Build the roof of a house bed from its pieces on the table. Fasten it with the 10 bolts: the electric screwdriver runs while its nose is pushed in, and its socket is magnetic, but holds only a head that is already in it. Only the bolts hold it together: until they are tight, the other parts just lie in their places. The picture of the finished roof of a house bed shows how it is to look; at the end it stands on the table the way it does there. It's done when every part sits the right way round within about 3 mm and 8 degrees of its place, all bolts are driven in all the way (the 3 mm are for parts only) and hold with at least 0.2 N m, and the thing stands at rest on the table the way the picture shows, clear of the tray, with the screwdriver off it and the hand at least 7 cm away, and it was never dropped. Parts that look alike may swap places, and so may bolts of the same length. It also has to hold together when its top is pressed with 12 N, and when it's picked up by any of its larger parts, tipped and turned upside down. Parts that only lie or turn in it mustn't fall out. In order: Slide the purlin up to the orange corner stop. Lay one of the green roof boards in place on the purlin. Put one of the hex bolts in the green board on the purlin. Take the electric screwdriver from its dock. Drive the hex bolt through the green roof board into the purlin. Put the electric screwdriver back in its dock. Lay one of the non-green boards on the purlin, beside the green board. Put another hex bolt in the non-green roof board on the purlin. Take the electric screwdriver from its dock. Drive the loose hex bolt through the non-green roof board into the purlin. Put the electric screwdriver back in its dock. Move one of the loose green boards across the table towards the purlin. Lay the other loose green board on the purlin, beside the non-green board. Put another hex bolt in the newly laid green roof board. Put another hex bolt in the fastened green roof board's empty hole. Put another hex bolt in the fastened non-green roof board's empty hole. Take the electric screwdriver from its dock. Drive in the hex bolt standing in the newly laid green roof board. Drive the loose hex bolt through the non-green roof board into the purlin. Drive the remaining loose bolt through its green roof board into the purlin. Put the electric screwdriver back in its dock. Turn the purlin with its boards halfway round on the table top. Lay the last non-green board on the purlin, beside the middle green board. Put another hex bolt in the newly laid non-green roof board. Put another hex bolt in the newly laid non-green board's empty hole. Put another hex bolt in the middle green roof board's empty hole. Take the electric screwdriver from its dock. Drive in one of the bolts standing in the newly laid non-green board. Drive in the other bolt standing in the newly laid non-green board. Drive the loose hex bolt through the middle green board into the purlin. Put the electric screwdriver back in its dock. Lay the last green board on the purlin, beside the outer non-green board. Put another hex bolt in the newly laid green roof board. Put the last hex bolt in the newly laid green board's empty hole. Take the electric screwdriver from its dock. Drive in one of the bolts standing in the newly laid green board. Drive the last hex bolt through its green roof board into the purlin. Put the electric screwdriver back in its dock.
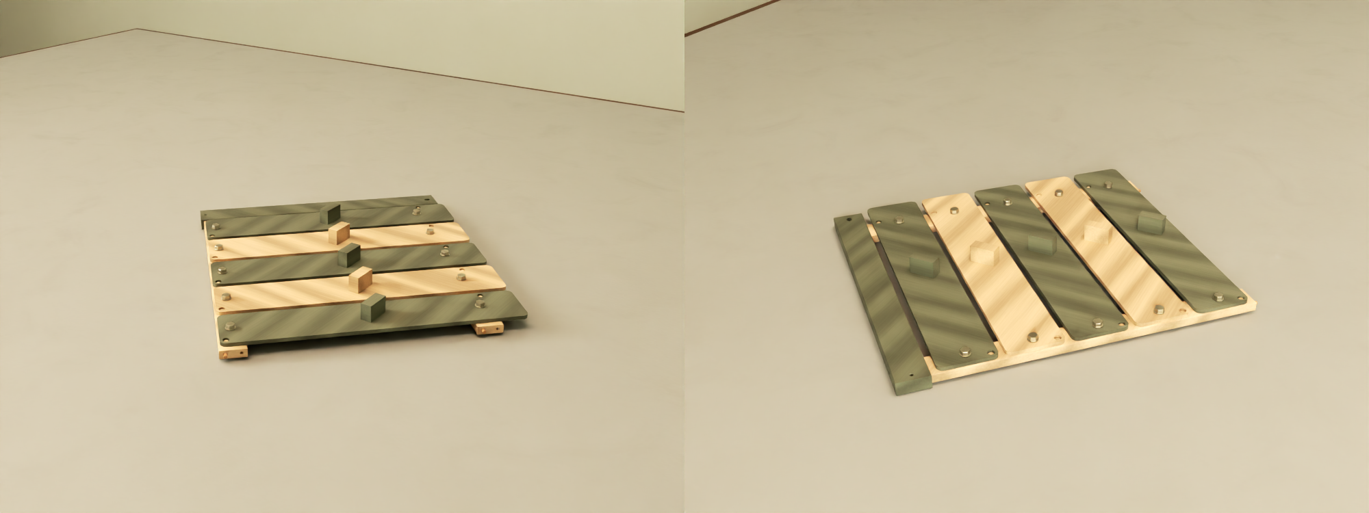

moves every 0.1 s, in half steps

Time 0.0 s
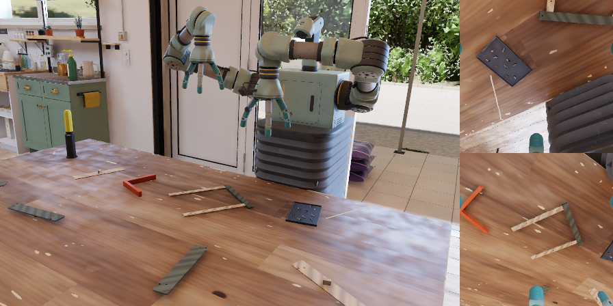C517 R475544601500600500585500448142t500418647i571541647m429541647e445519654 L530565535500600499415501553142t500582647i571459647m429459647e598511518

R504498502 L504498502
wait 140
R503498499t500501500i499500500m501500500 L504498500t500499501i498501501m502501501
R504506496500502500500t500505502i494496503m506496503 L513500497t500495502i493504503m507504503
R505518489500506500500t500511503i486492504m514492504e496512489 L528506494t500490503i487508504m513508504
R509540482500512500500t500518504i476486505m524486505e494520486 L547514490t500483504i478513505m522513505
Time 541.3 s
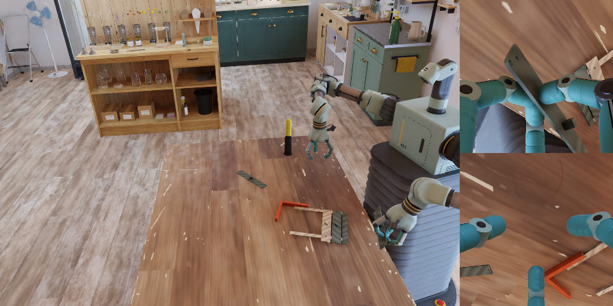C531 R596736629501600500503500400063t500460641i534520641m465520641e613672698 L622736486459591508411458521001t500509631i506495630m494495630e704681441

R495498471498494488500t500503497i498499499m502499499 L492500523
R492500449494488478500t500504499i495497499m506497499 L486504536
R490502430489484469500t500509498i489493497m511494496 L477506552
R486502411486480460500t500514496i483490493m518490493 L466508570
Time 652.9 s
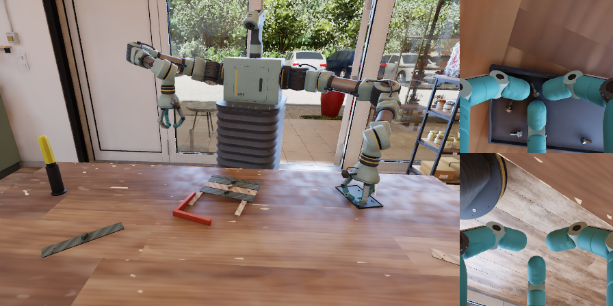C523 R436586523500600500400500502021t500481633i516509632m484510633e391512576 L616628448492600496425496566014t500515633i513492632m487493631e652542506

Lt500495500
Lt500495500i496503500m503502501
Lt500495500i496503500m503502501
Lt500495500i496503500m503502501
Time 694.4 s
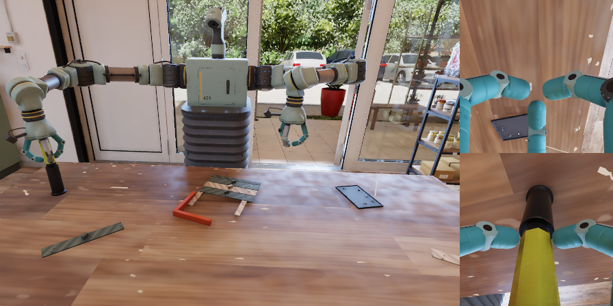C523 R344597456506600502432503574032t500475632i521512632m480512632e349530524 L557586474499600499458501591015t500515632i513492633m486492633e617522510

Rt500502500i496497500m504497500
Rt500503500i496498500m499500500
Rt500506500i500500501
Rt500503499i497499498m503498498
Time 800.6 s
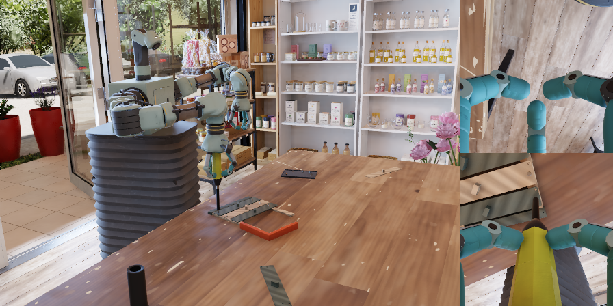C515 R485620603498600502400498502025t500478632i518507632m484512632e421565574 L511613764501600499402501479015t500515632i513492633m486492633e490552831

R498498504
hold
R496498503
R496496500
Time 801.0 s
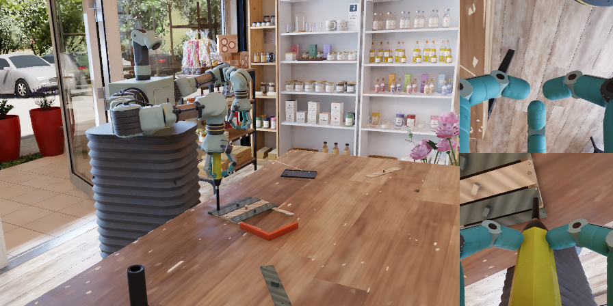C515 R485620603498600502400498502025t500478632i518507632m484512632e421565574 L511613764501600499402501479015t500515632i513492633m486492633e490552831

R495496497
R496498498
R501498498
R502498501
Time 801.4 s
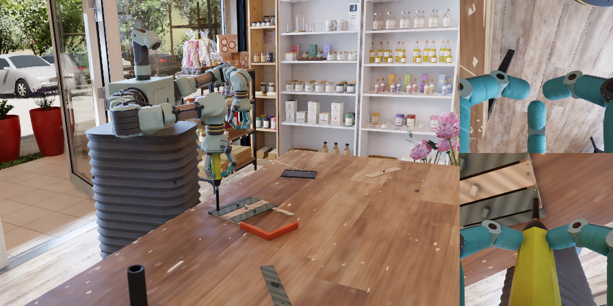C515 R485620603498600502400498502025t500478632i518507632m484512632e421565574 L511613764501600499402501479015t500515632i513492633m486492633e490552831

R504498502
R500498504
hold
R495500504
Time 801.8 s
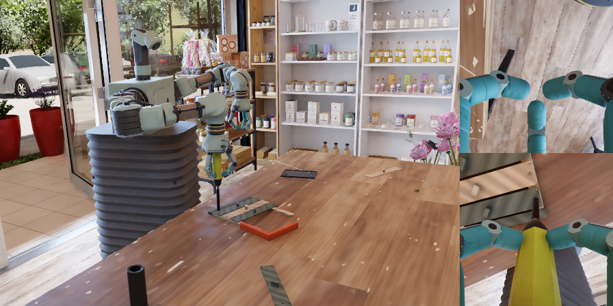C515 R485620603498600502400498502025t500478632i518507632m484512632e422565574 L511613764501600499402501479015t500515632i513492633m486492633e490552831

R494498503i489491491
R493498501
R495496497
R497496496
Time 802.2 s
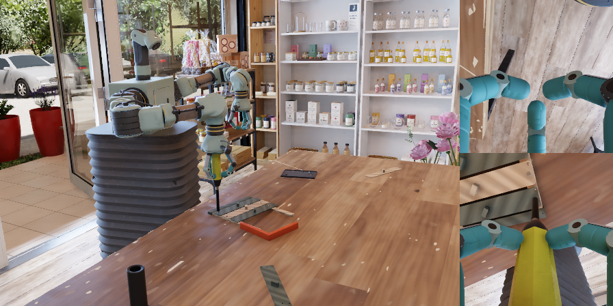C515 R484621603498600502400498502025t500478632i518507632m484512632e421565574 L511613764501600499402501479015t500515632i513492633m486492633e490552831

R499498497
R500498500m512491491
R500498504
R500496504
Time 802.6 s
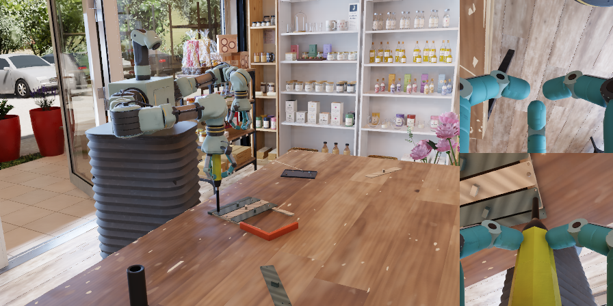C515 R485621603498600502400498502025t500478632i519507632m484512632e421565574 L511613764501600499402501479015t500515632i513492633m486492633e490552831

hold
hold
hold
Re504516500
hold
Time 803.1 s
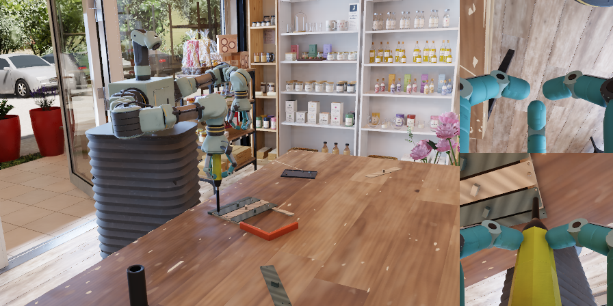C515 R485621603498600502400498502025t500478632i519507632m484512632e421566574 L511613764501600499402501479015t500515632i513492633m486492633e490552831

R497498501
hold
R497498501
R497500501
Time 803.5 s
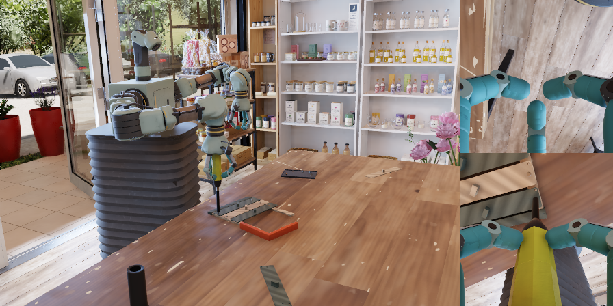C515 R485622603498600502400498502025t500478632i519507632m484512632e421567574 L511613764501600499402501479015t500515632i513492633m486492633e490552831

hold
R499500502
R499500502
hold
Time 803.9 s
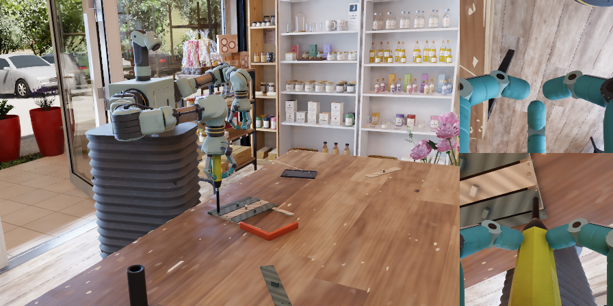C515 R485622603498600502400498502025t500478632i519507632m484512632e421568574 L511613764501600499402501479015t500515632i513492633m486492633e490552831

hold
hold
Ri488492492
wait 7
Rm511490491
hold
hold
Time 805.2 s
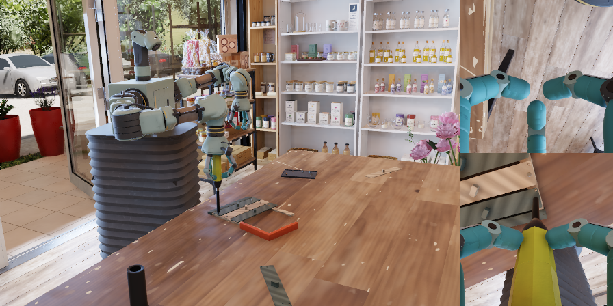C515 R485622603498600502400498502025t500478632i519507632m484512632e422568574 L511613764501600499402501479015t500515632i513492633m486492633e490552831

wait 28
R497500501t500512492i486491490m513489489
R497506501t500513492
R497510501m514489489
R497514501
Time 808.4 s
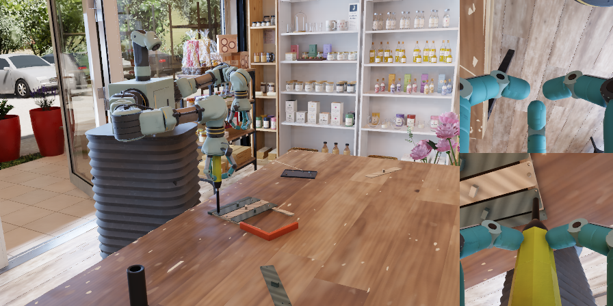C515 R485623603498600502400498502025t500478632i519507632m484512632e421568574 L511613764501600499402501479015t500515632i513492633m486492633e490552831

R498516499
R498520499
R498524499i485491489m514488488
R498528499t500513492i482493488m515488488
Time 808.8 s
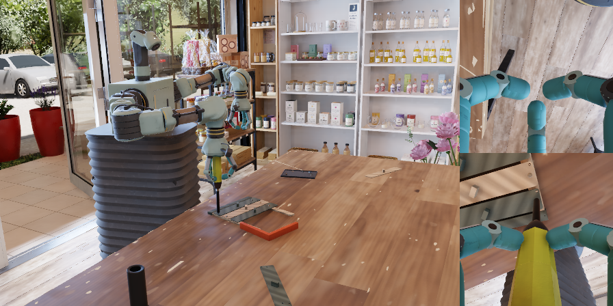C515 R485623603499600502400499502025t500479632i519507631m484513631e422568574 L511613764501600499402501479015t500515632i513492633m486492633e490552831

R496530498t500514491i481492487m516487487
R496530498t500515492i480492487m517486487
Ri480491487
hold
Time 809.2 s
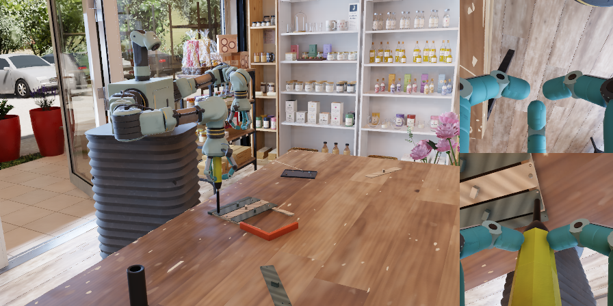C515 R485624603499600501400499502026t500479631i519508631m484513631e422569574 L511613764501600499402501479015t500515632i513492633m486492633e490552831

hold
hold
hold
R495530497
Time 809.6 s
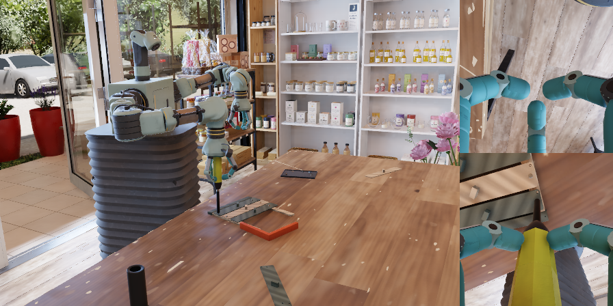C515 R485624603499600501400499502025t500479631i519508631m484513631e422569574 L511613764501600499402501479015t500515632i513492633m486492633e490552831

R495532497
hold
hold
hold
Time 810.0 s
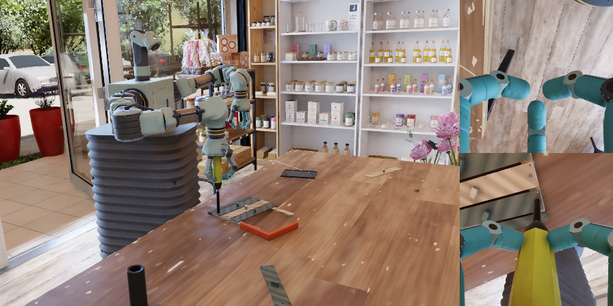C515 R485624603499600501400499502026t500479631i519508631m484513631e422569574 L511613764501600499402501479015t500515632i513492633m486492633e490552831

hold
hold
hold
hold
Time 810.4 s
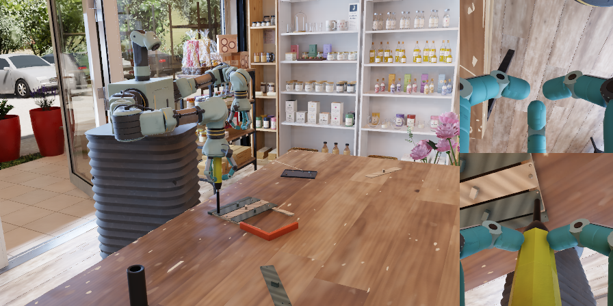C515 R485624603499600501400499502026t500479631i519508631m484513631e422569574 L511613764501600499402501479015t500515632i513492633m486492633e490552831

R495532497
hold
hold
hold
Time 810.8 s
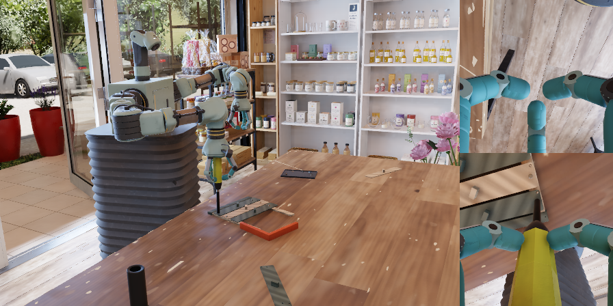C515 R485624603499600501400499502026t500479631i519508631m484513631e422569574 L511613764501600499402501479015t500515632i513492633m486492633e490552831

hold
hold
hold
hold
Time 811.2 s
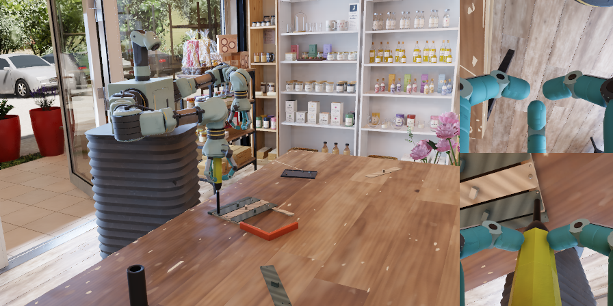C515 R485624603499600501400499502026t500479631i519508631m484513631e422569574 L511613764501600499402501479015t500515632i513492633m486492633e490552831

hold
R495532497
hold
hold
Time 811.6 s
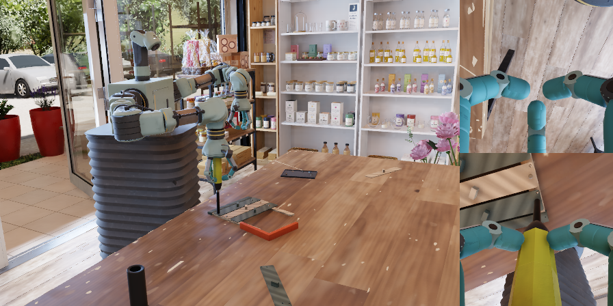C515 R485624603499600501400499502026t500479631i519508631m484513631e422569574 L511613764501600499402501479015t500515632i513492633m486492633e490552831

hold
hold
R495530497m516485487
hold
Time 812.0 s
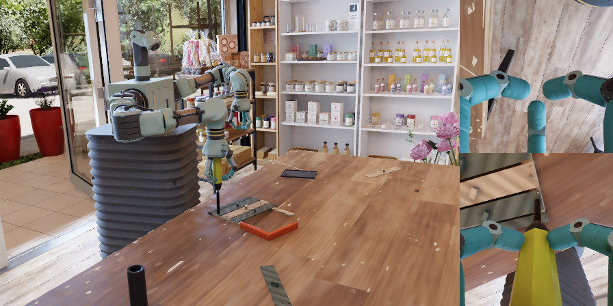C515 R485624603499600502400499502026t500479631i519508631m484514631e422569574 L511613764501600499402501479015t500515632i513492633m486492633e490552831

hold
hold
R496532500
hold
hold
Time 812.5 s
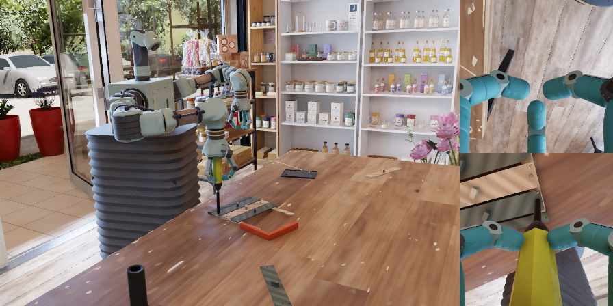C515 R485624604499600501400499502026t500479631i519508631m484514631e422569574 L511613764501600499402501479015t500515632i513492633m486492633e490552831

R495532497
hold
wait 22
R495530497t500514492i480492488m516486488
R494520499t500512493i482493489m515487489
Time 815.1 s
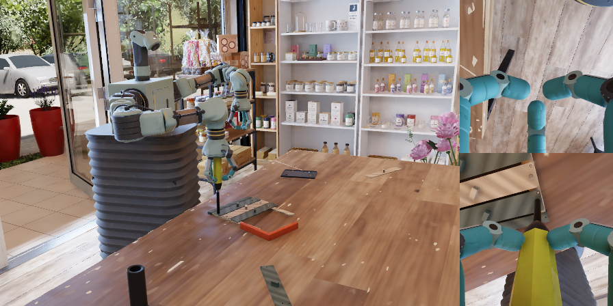C515 R485624603499600501400499502025t500479631i519508631m484514631e422569574 L511613764501600499402501479015t500515632i513492633m486492633e490552831

R494508499i483493490m514487490
R494498499t500511494i484494491m513488491
R494492499m512488491
R494492499t500510494i485494491m512489491
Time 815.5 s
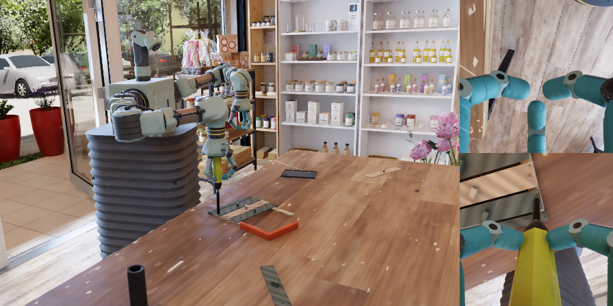C515 R485623603498600502400498502025t500479632i518508631m484513631e422568574 L511613764501600499402500479015t500515632i513492633m486492633e490552831

hold
hold
Ri486494491
Rm512491491
